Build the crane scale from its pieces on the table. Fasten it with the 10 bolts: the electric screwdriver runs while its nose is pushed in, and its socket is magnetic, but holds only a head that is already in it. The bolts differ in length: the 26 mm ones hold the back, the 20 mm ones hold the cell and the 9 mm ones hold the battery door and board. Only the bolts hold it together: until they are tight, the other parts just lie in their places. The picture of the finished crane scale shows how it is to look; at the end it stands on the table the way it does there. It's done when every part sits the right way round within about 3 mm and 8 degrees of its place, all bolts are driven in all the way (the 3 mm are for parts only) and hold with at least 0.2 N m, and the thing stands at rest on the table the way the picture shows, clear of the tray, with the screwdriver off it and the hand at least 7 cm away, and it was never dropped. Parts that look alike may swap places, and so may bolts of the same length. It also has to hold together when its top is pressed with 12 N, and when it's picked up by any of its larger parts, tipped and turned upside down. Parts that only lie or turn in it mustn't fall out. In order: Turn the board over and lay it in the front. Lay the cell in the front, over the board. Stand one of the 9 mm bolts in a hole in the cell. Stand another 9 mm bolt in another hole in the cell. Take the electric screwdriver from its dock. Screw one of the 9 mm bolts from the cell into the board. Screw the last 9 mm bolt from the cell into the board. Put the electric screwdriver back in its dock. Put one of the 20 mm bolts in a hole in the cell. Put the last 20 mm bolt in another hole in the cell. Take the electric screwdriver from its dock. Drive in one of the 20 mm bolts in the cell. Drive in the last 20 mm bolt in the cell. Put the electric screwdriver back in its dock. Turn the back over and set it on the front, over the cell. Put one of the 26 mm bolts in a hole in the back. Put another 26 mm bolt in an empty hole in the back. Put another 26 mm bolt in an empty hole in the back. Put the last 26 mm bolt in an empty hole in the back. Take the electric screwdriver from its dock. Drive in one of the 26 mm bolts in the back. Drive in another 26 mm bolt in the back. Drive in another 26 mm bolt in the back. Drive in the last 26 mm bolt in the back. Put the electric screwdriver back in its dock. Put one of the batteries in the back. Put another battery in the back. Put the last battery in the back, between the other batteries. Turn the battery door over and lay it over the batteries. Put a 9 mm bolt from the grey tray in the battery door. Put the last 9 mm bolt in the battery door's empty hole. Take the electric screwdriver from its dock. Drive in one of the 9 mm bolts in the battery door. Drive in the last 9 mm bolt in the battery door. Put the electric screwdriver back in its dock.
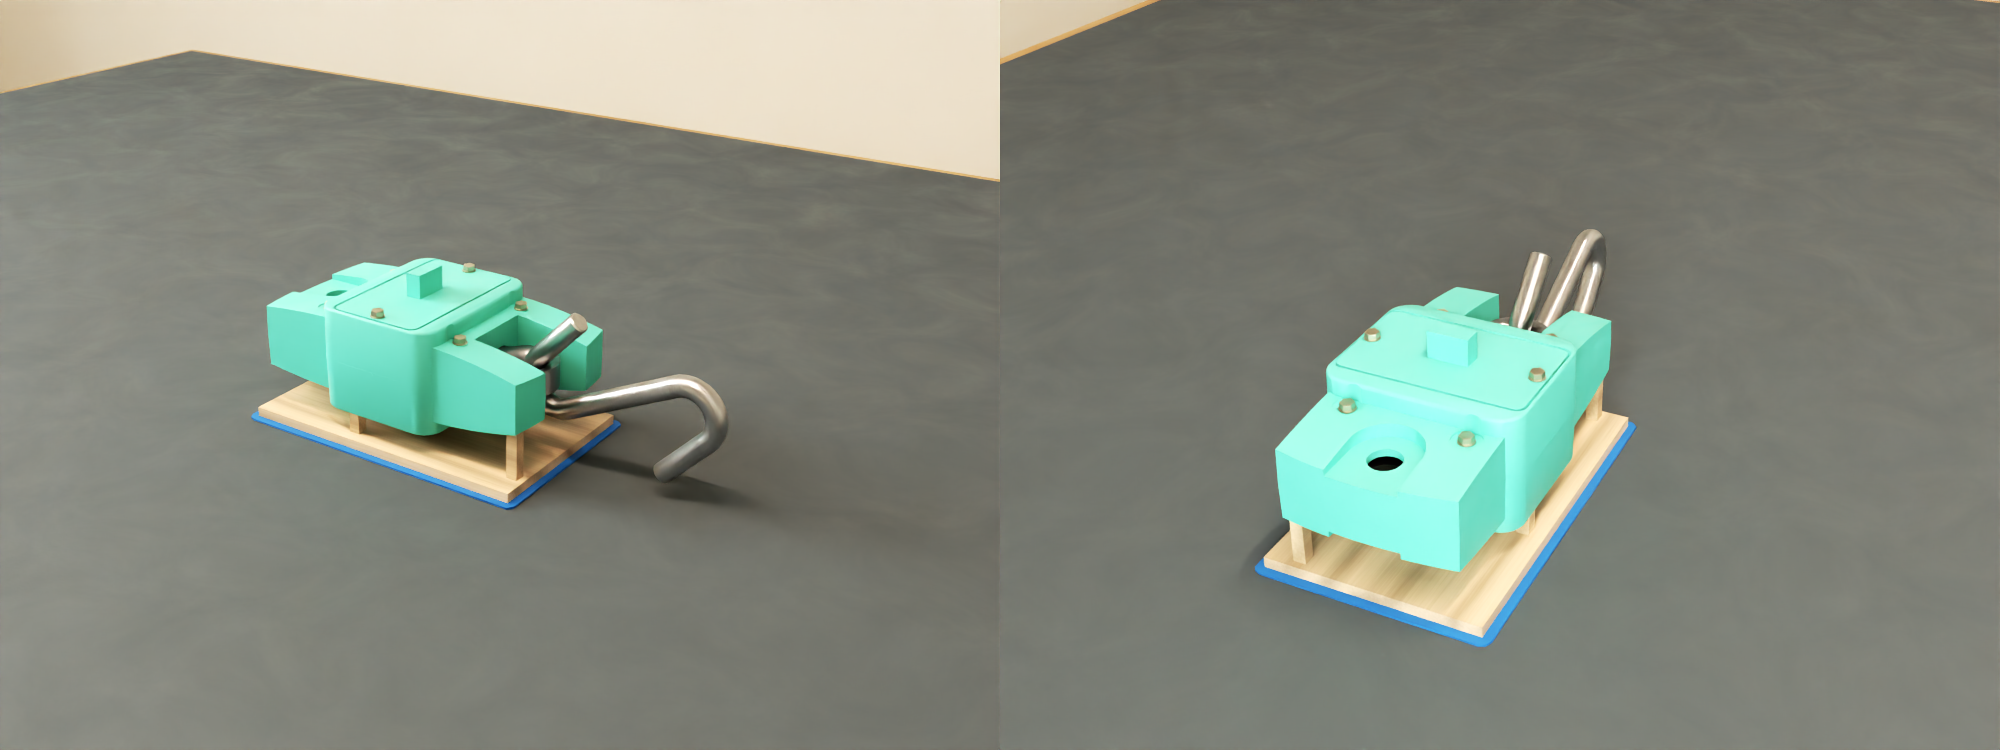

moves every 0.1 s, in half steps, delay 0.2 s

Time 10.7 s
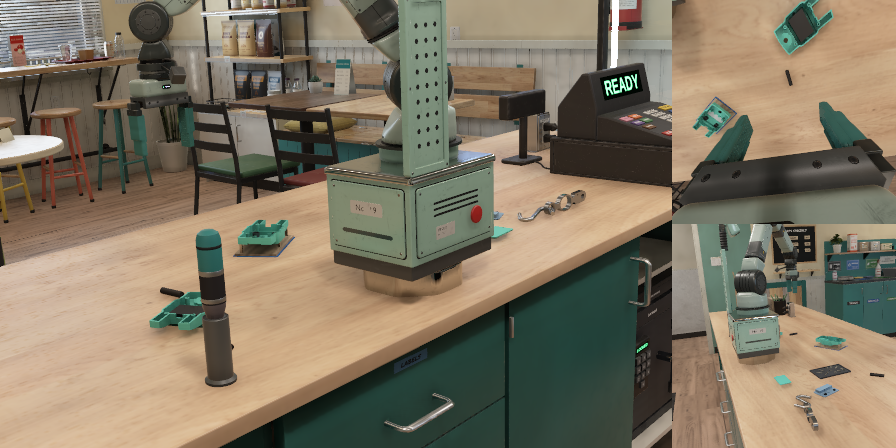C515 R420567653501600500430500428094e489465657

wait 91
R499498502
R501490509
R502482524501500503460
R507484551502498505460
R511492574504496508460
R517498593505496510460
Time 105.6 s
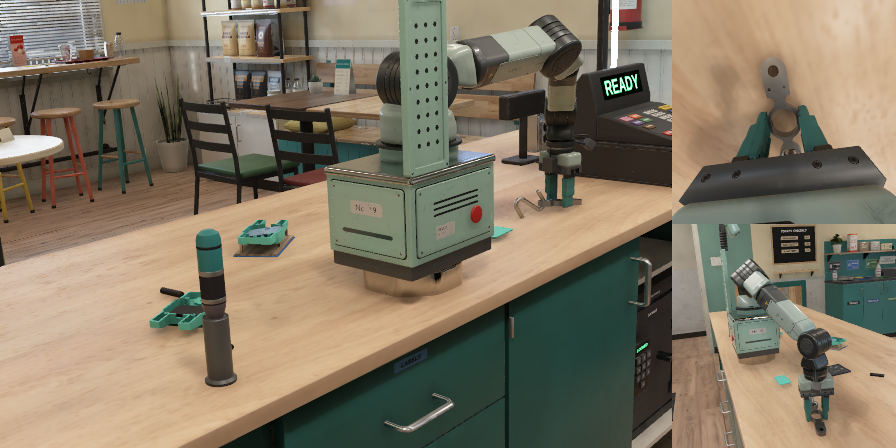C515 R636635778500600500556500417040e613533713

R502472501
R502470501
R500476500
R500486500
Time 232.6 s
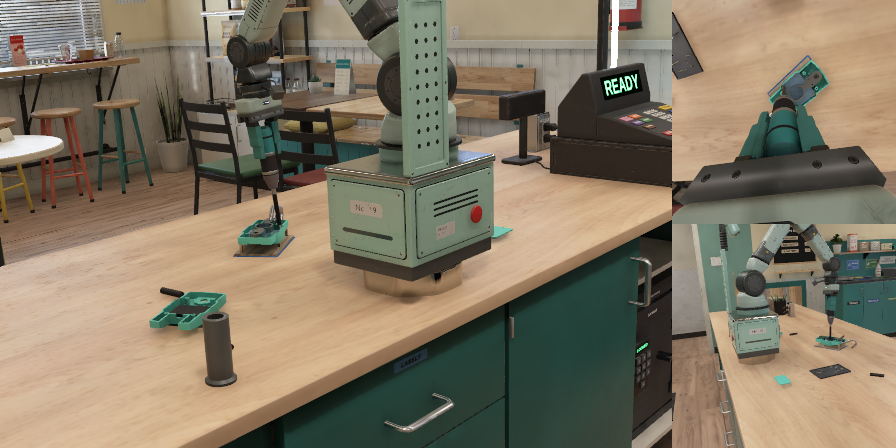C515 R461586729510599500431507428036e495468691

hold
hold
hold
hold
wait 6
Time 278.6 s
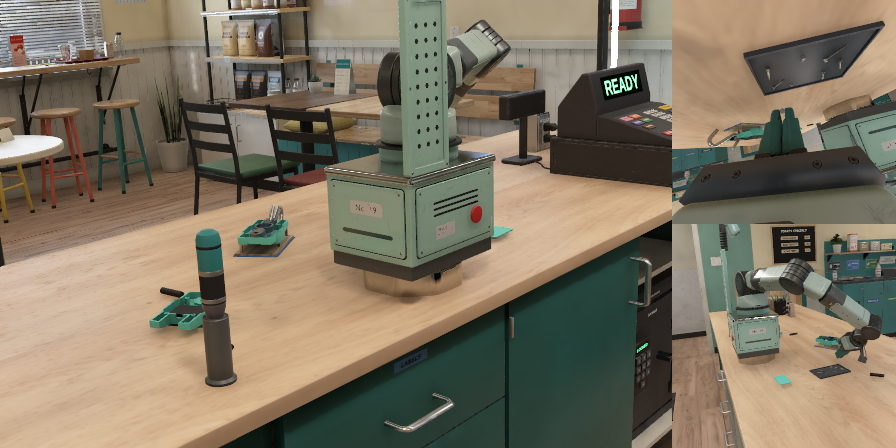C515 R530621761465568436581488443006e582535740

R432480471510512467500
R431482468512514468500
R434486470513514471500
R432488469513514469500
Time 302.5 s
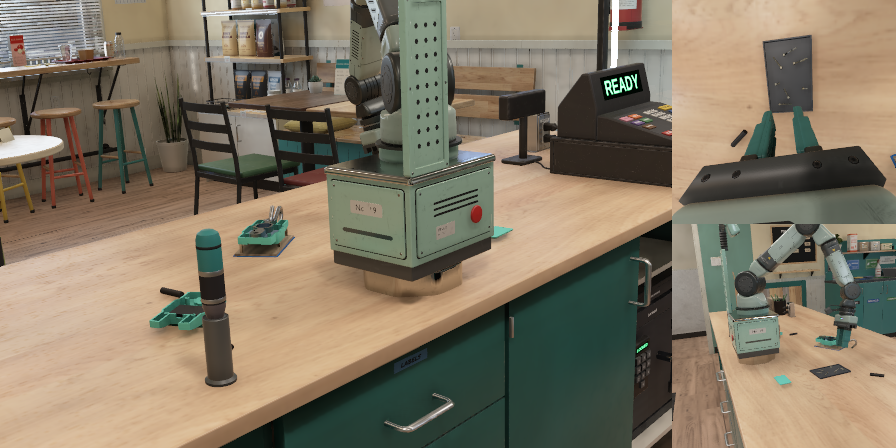C515 R532611766523597492444506418027e526484730

R500496500500508511500
R500502500500504506500
hold
hold
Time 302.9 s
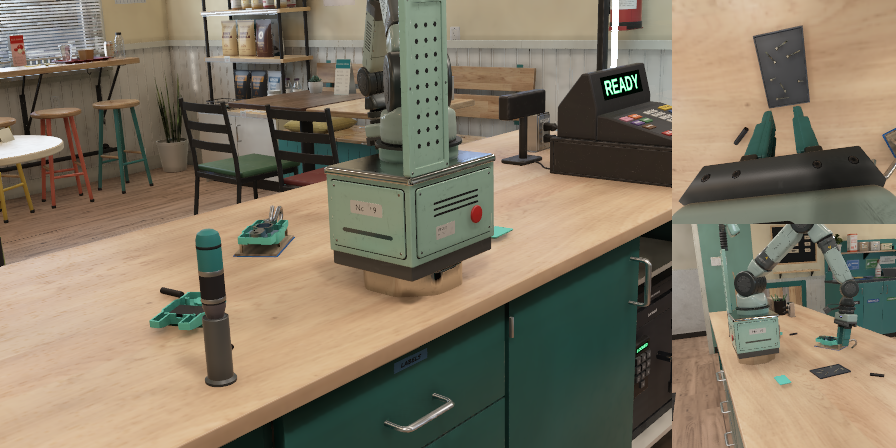C515 R532609767512599492437501422027e534482729

hold
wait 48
R500502500499498496500
R503504499497496490500
R503510497493492483500
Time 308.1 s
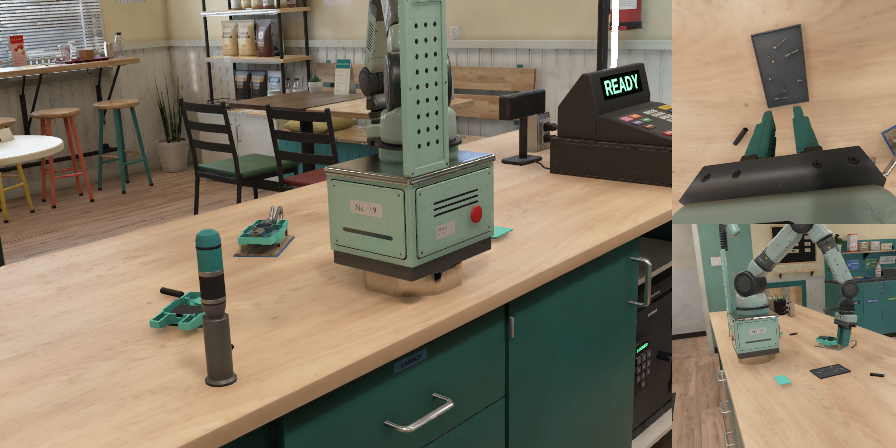C515 R532610767511599491437500422027e535483729

R506516496492488476500
R506522494489486471500
R508526495488484468500
R508526495488484470500
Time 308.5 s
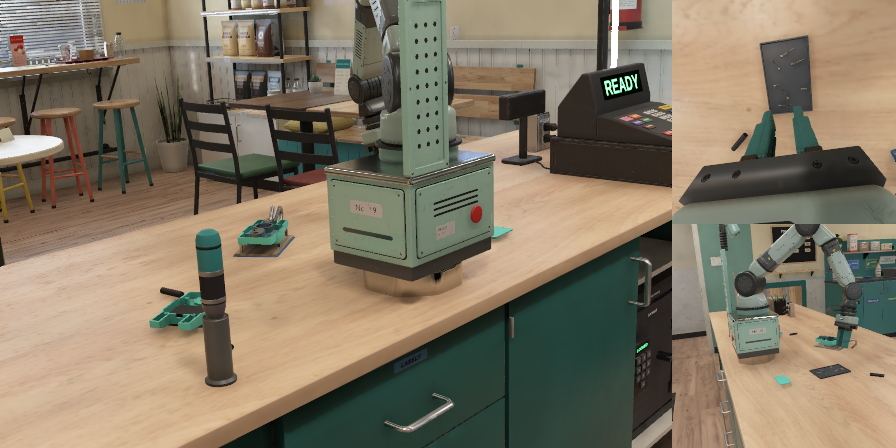C515 R533612766523597488442504419027e527486731

R506524494486484469500
R506524496486486469500
R506524496484486469500
R506526494484486469500
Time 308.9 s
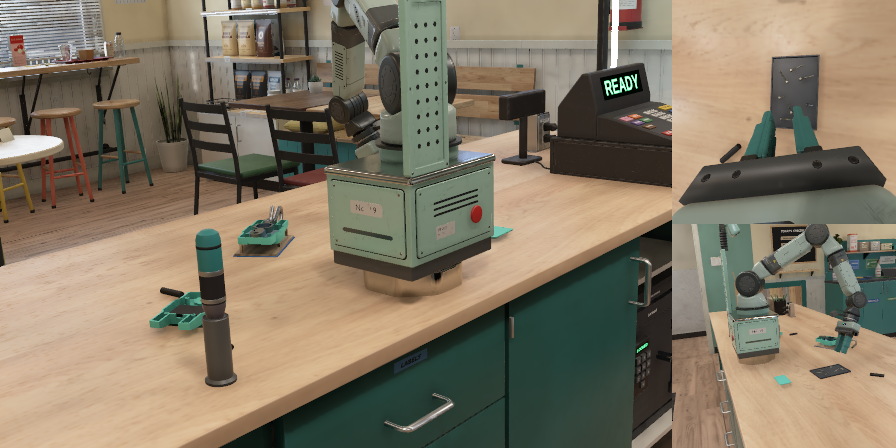C515 R535618765549586483455508411027e513495734

R506524494483486470500
R505524493483488470500
R506520496484490473500
R506520496485492477500
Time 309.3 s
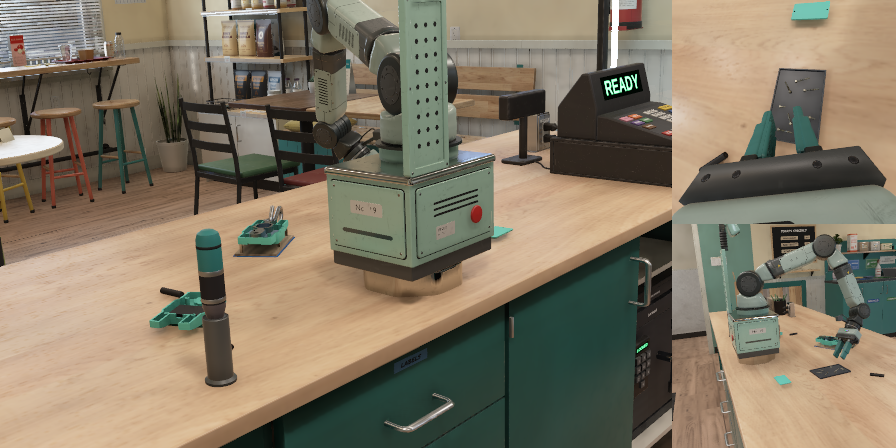C515 R536623764568570479465506406027e502509737

R503520497488494481500
R501520498492496487500
R501520498495496492500
R503516499
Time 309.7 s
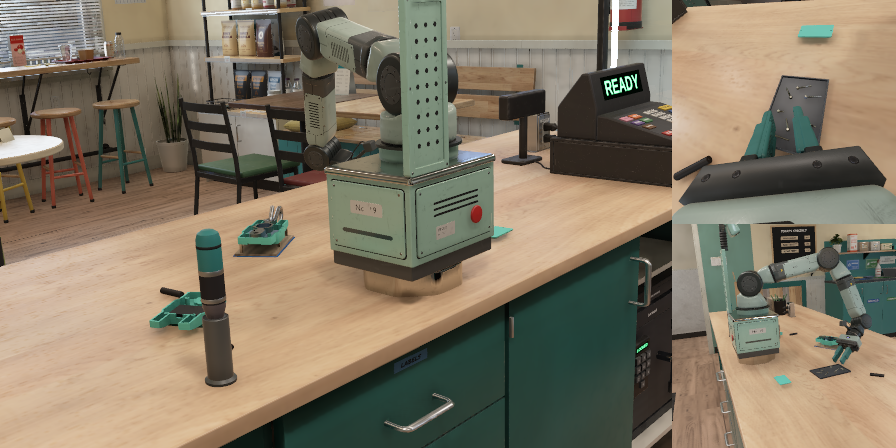C515 R537628763580556477471501404027e496522738

R502512501
hold
hold
hold
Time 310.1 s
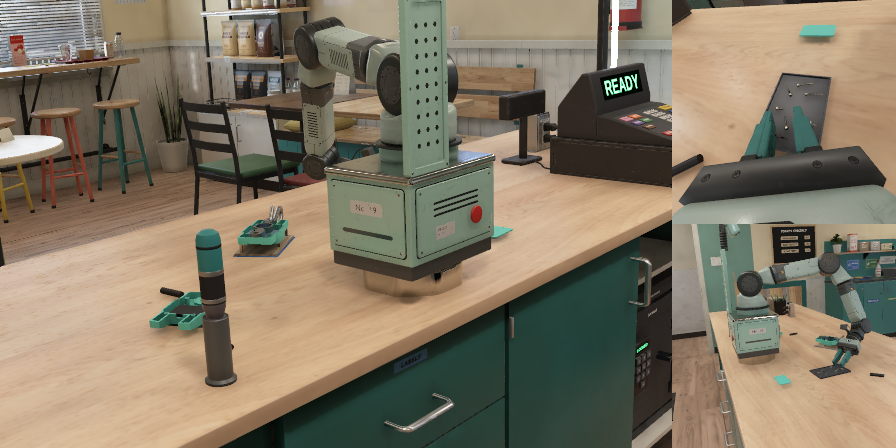C515 R537631763581553477472500404027e494527739

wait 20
R500500500500500500484
hold
hold
hold
hold
hold
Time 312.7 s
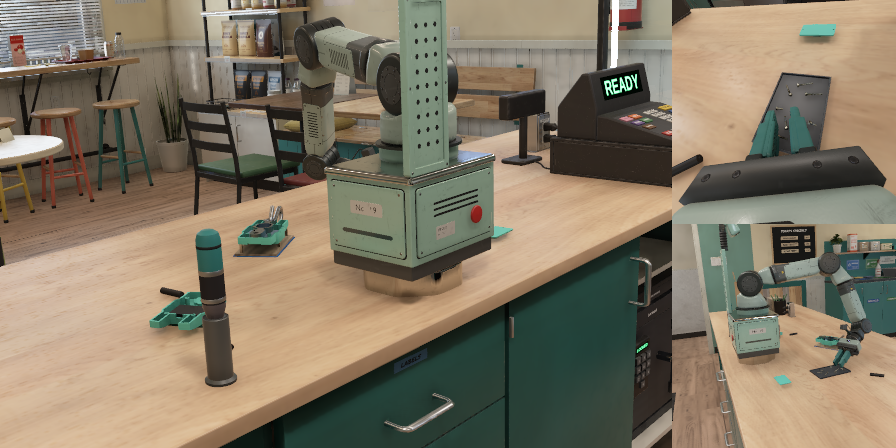C515 R538631763581553477472500404019e494527739

R500502500
R500504500
R500508500
R500510500
R500510500
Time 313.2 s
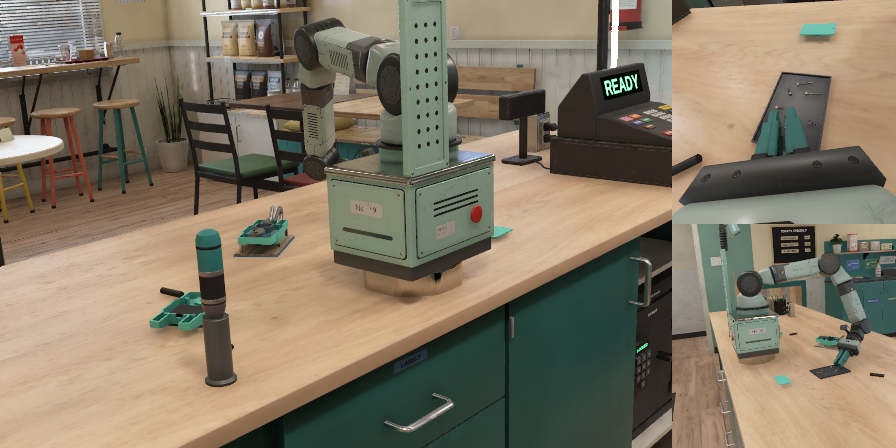C515 R538631763581553477472500404011e494527739

R500508500
R500506500
R500506500
hold
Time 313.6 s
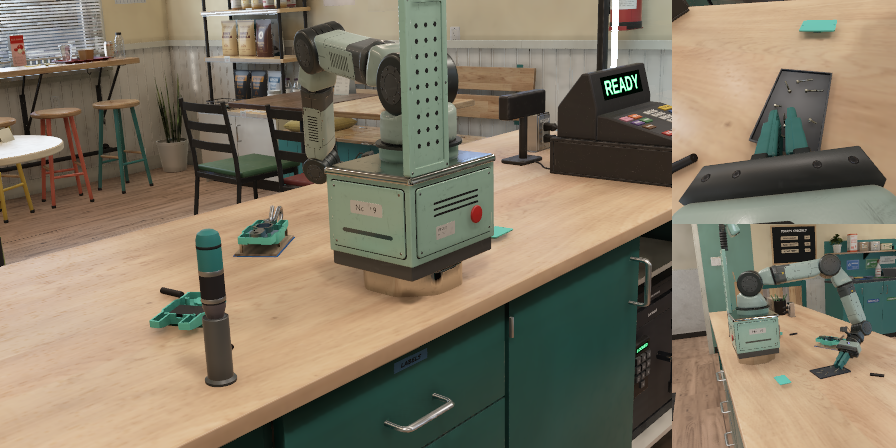C515 R538633763581553477472500404011e494529739

R500504500
R502506501
R500500500
hold
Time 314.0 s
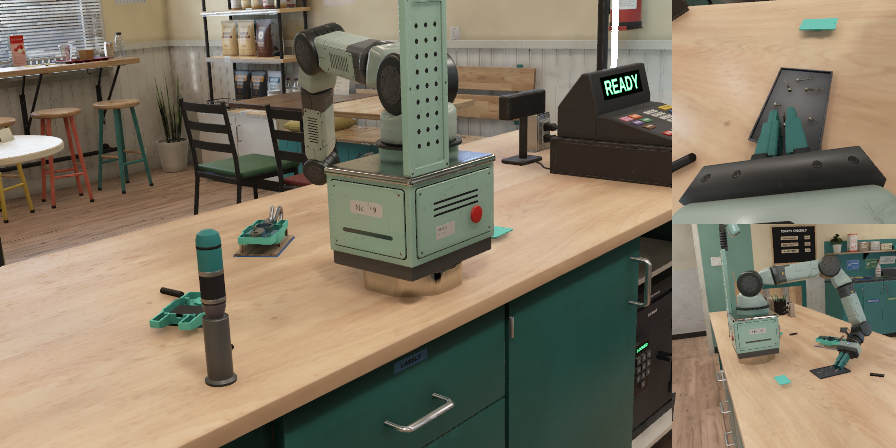C515 R538634763582553477472500404011e494530739

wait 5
R500500500500500500489
hold
hold
hold
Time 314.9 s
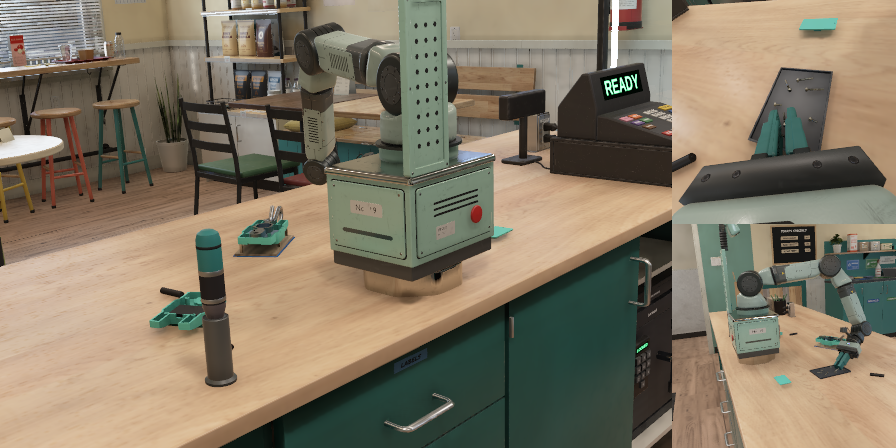C515 R538634763581553477472500404011e494530739

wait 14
R500498500
R500490500
R498478499
R485462495499500508500
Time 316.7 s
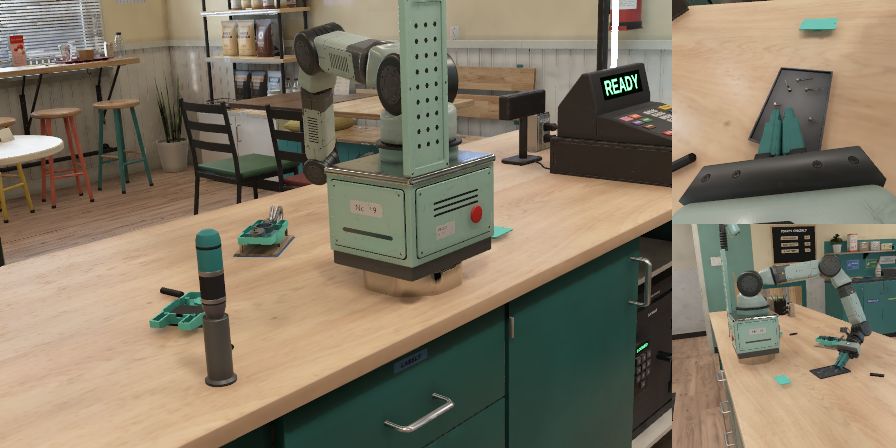C515 R538634763581553477472500404006e494530739

R469452485498500516500
R451456476497498525500
R439466469497496531500
R432474465496496535500
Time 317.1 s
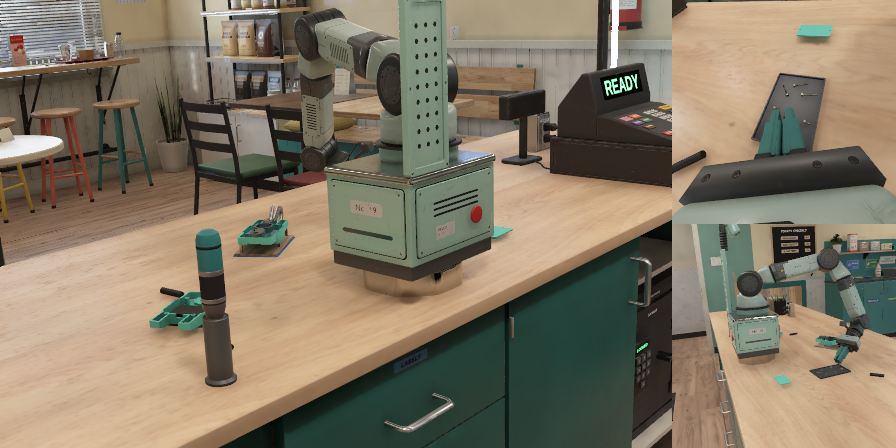C515 R535628762579557477473499404006e495520737

R435480463495496537500
R435484462497494537500
R433488463499494538500
R433488463500494536500
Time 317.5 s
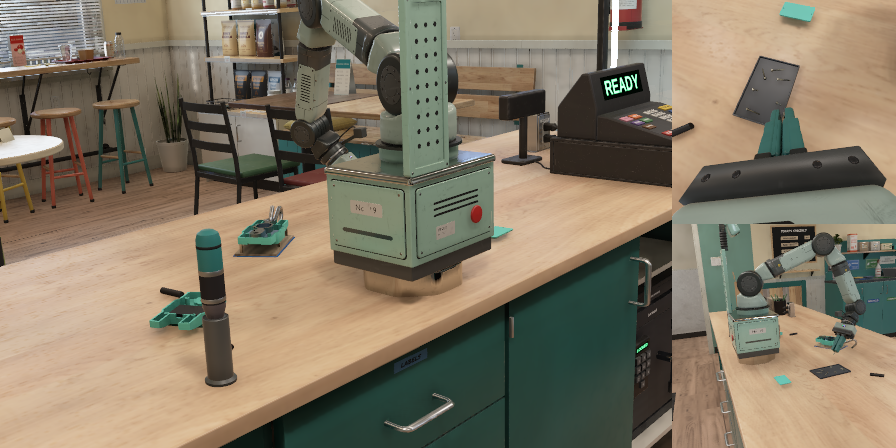C515 R521620754562575478478490403006e498504733

R435486463500494536500
R435486463500494536500
R433486463499494538500
R433486463502492537500
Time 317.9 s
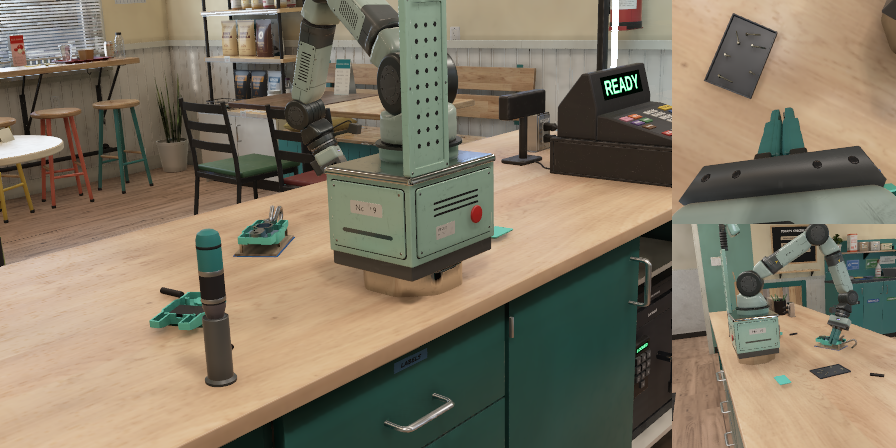C515 R508618747544587480485485402006e504492728

R434486465502492537500
R433488463502492537500
R433490461503492537500
R434492459504492536500
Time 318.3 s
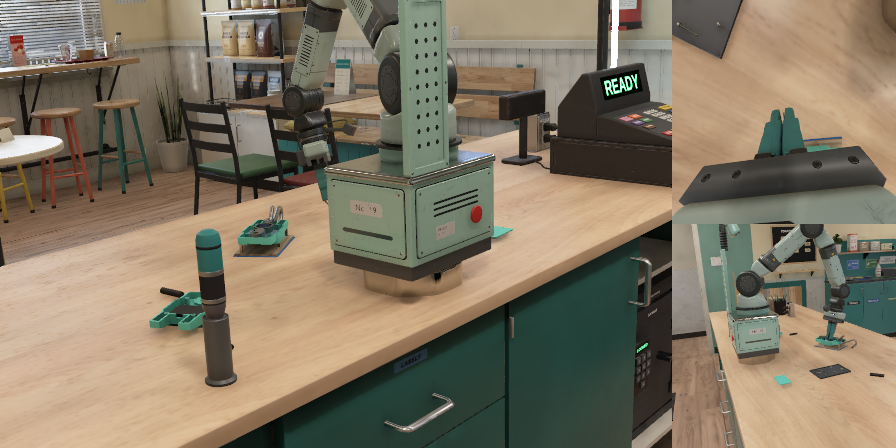C515 R494615739520596482495483402006e510484725

R434494459504492536500
R432496458504492536500
R434498459506494536500
R438500460506494536500
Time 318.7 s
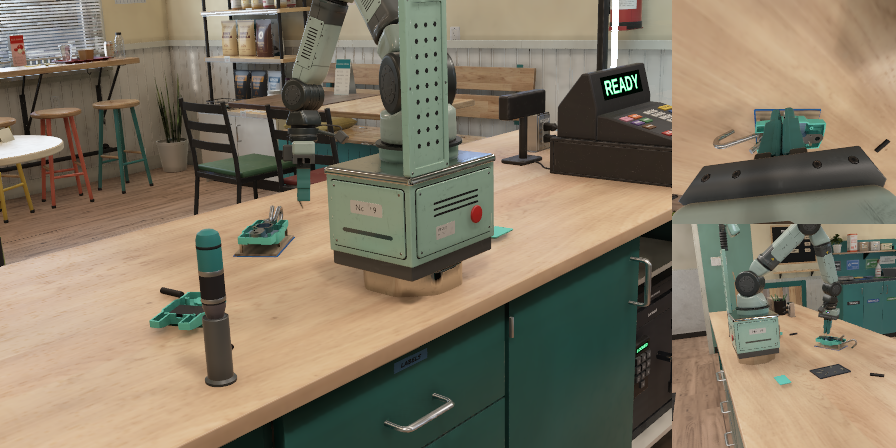C515 R478613729492599485507486401006e515481724

R443504464505492532500
R450512467505492527500
R460520475504496523500
R476528485503498516500
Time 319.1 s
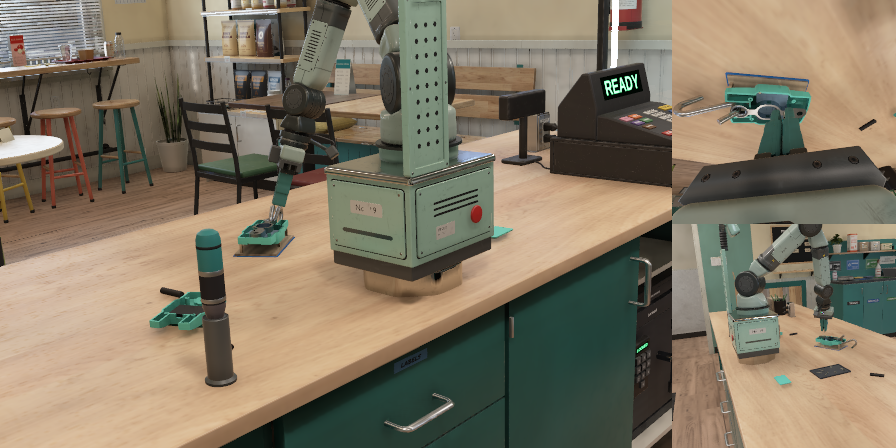C515 R464613721468594489515493401006e517483726

R488532491
R497528497501500503500
R500518500
R500508500
